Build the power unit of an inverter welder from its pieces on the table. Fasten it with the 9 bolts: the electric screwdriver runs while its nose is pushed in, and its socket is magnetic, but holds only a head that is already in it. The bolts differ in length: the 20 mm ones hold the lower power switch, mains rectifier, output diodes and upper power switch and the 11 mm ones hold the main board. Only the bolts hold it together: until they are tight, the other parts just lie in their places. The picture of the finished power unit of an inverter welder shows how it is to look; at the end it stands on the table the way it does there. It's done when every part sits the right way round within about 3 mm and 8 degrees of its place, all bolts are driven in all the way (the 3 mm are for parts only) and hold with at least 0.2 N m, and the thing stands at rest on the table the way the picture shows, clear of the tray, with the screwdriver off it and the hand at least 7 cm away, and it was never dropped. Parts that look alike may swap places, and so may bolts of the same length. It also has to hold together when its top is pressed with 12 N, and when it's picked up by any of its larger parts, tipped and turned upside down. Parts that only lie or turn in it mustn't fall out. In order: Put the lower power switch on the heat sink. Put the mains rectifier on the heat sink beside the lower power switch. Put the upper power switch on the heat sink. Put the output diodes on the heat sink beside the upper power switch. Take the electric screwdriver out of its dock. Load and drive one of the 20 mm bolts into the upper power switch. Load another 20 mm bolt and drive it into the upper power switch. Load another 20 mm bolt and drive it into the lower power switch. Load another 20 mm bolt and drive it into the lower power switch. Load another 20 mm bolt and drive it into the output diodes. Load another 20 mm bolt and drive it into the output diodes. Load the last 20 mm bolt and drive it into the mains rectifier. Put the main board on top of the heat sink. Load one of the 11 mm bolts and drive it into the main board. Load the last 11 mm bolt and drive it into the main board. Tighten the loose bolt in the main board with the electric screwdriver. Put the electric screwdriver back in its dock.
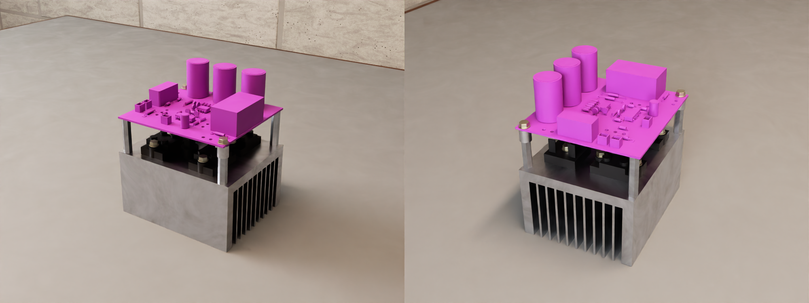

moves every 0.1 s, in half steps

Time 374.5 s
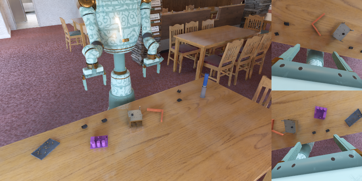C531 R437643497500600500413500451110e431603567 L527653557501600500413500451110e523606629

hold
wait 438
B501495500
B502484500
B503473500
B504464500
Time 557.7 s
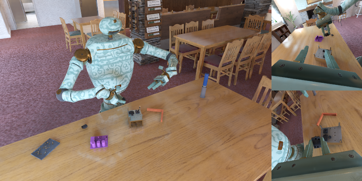C531 R478683521562560550542528414025e376667514 L523667533424528441457546577055e575652637

R568430498542510471500 L456476477444506498500
R565428498542508471500 L456476477444504498500
R564430497541506473500 L457476478445502499500e461568480
R559434497538506474500 L461478480448502498500
R549444498531506478500 L468482484457502498500
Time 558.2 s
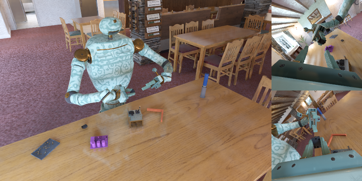C531 R495664520576522561546547425025e390673515 L512661527422500437461579548055e566669633

R535460499521504484500 L477486492470502499500
R521476500512502491500 L486492496482500499500
R509490501 L494496499
R500498500503502499500
hold
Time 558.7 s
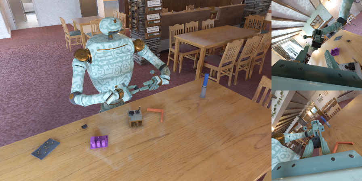C531 R500659519579509561548552430025e395675517 L509660526422491438462585535055e561675631

hold
hold
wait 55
L497498498
L491498495500502500500
L484498491
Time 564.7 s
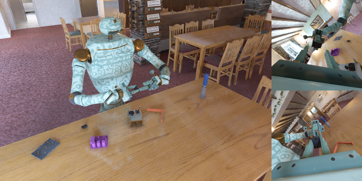C531 R500659520579509561548552430025e394675517 L508660525422491439462585536055e561675630

L480496486499504497500
L477496484
L478496483501502498500
L478496485
L482496487
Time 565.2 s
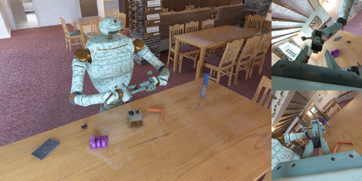C531 R500659519579509561548552430025e394675517 L502659521420492440464586537055e560675624

L483498490
L484498491
L488498493
L491498495
L495498497
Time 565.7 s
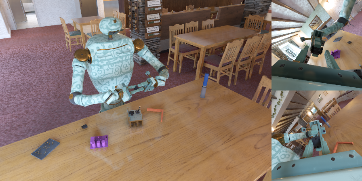C531 R500659519579509561548552430025e394675517 L499659519420492440464586537055e558676621

hold
hold
L499500502500500500477
hold
hold
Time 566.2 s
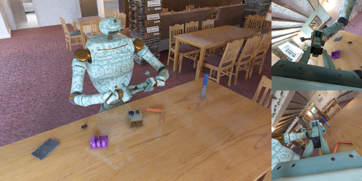C531 R500659520579509561548552430025e394675517 L499659519420492440464586537039e558676621

hold
hold
L500500500501500498492
hold
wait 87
R500498500500498500517
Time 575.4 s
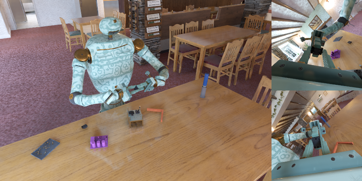C531 R500659519579509561548552429025e394675517 L499659519420492440464586537039e558676621

hold
hold
R496500500 L499498502
R490498494
R480496486
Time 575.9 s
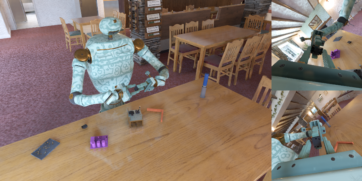C531 R499659519578509561549552430042e394675517 L499659519420493440464586537039e559676621

R469496478
R461496471 L497502501499500497500
R454496467499500502500 L496506500499502490500
R447504467498502508500 L493516496501502478500
R440518472497504517500 L492526493504504465500
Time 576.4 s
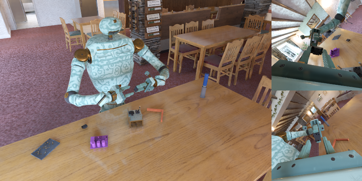C531 R489658511579511561547553429042e386672515 L498660518419499441471588538039e560674620

R431536479497506529500 L489534491504506456500
R423554486495506541500 L489538491504506449500
R418566490494508550500 L487540490506506446500
R417570492494510554514 L489542491506506446500e521436455
R414572492494512554500 L489542491506510446500
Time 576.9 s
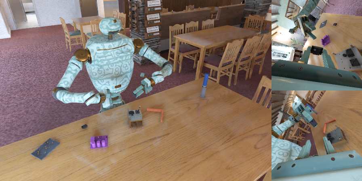C531 R469673507573542554520562424055e368662514 L495671516424536446513590542039e566660611

R412572493492514553500 L491540492508514447500
R411572495490516554500 L492538493509516448500
R410570492488520553500 L492538493511518449500
R411568490486522552500 L492538493511520449500
R409568489486522549500 L492536493511520449500
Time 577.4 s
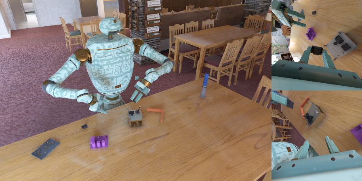C531 R446691505553576537478555419056e353651517 L492681513442572461558570542039e564648595

R409568489484524548500 L495536493513522450500
R407568488484526548500 L494534494515522453500
R407566488481526545500 L493534496517524454500
R407566488480528544500 L493534496519526455500
R411560490479528541500 L495532497521528459500
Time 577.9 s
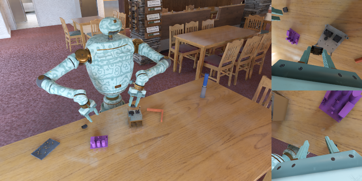C531 R423709502522596515441525423056e344645522 L491691512472594482588533533039e552638578

R420554491478526538500 L495532497521528459500
R437542494483520529500 L495536497518524464500
R456528496488514521500 L495540497514518471500
R474514497493508512500 L498542499509512480500
L500544500504506489500
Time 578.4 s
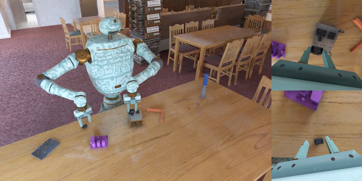C531 R408719500501600500426500433056e342644524 L490701511498600500598502518039e536636567

R499500502 L500538500
L500528500
L500514500
hold
L499500502500502500500
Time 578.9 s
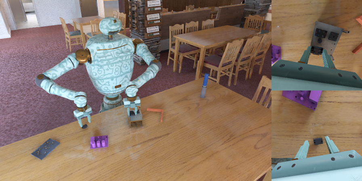C531 R408719500500600499426500433056e342644524 L490708511500600501599500517039e534640567

hold
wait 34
L500500500
L500504500
L502508501
L502514501
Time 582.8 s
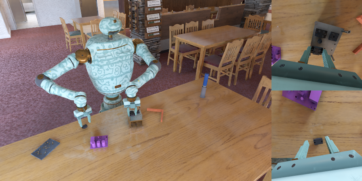C531 R408719500500600499426500433056e342644524 L490709511500600501599500516039e534640567

L502518501
L500518500
L500516500
L499512502
L501510503
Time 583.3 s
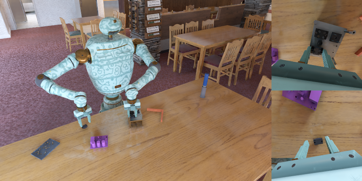C531 R408719500500600499426500433056e342644524 L490713511500600501599500516039e533643567

L501506503
L502506501
hold
hold
L499502502
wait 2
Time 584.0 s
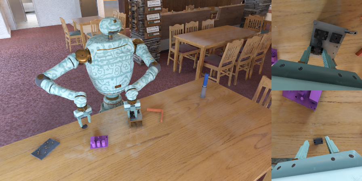C531 R408719500500600499426500433056e342644524 L490714511500600501599500516039e533644567

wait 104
L500502500500500500515
L500502500500500500504
hold
R496502502 L499494502
R493508508 L499488502
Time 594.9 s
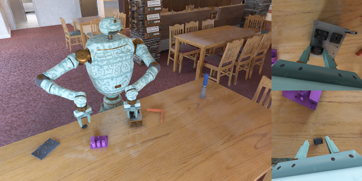C531 R407720500500600499426500433056e342644524 L490714511500600501599500516043e533644567

R489516512500502500500 L500478500
R484526516500504500500 L500468500e506474497
R483532518 L500458500
R487534515500502500500 L499452502
R491532511 L499452502
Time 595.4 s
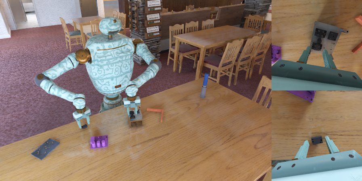C531 R404726503500600500425500434056e340644526 L490707511500600501599500516043e534638567

R496528507 L500454500502500501500
R499518502 L500464500
R500510500 L499474502
R500504500 L499486502
hold
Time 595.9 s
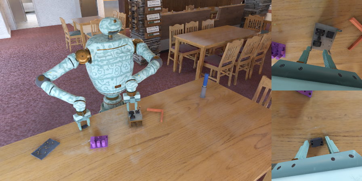C531 R404731504500600500425500434056e341646526 L490698511499600501599500516043e535633566

hold
R500498500500500500477
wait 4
R499500502500500500492
hold
hold
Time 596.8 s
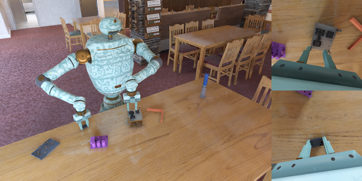C531 R403731504500600500425500434039e341646526 L490697511500600501599500516043e535633566

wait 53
R502498501 L500498500499498502503
R502490501 L501496503498494503500
R502480501 L503492506498488508496
R500466500 L506486510496478514500
R503458502499496497500 L506482513496470519500
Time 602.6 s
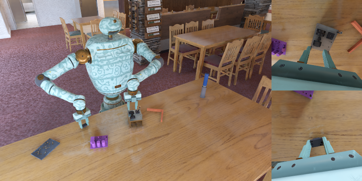C531 R404727504500600500425500434039e340644526 L490696512494600499597506525041e539633568

R516450505501488491500 L507480516496464523500
R531450506502478485500 L507478516495460525500
R550454510502462476500 L507476516494460527500
R564458516503450467500 L508476514496460528500
R574458520504444461500 L510476515496460528500
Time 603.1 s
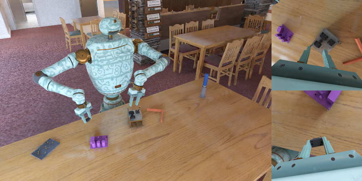C531 R413715506517599503445512417039e338639527 L492690515474596489579528555041e553634578

R576458521505442459500 L510476515497460526500
R578456522504440456500 L509476517498462527500
R578456522503440455500 L507476516501464531500
R576456521500442456500 L507476516504466533500e536506546
R575456522495444453500 L509476517506466534500
